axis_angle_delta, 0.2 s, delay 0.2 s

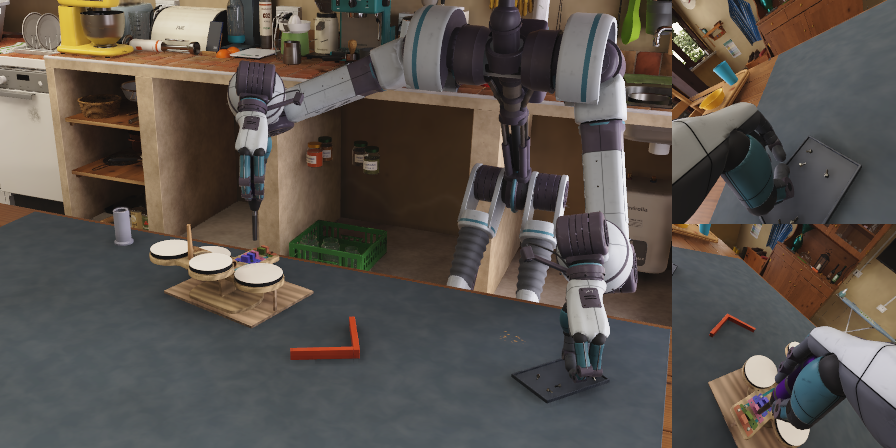R 626 -400 984, 4 1 -100, 94 34 4, 24, tips 21 35 153, 33 78 154, 9 82 154. L 753 330 789, 4 -2 -100, -88 -47 -3, 0, tips 24 -45 133, 27 -72 135, 8 -54 93. Base. Camera 2017 472 1547, -84 -41 -37, -44 90 0

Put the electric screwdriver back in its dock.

right position: 0.0 0.0 0.1; gripper: 1.0; thumb: 0.2 2.2 -0.6; index: -0.1 -0.9 -0.3; middle: 0.0 -1.4 -0.5
left position: 0.0 0.0 0.0; thumb: 0.0 0.0 0.0; index: 0.0 0.1 0.0; middle: 0.0 -0.1 0.0
base: 0.0 0.0 0.0
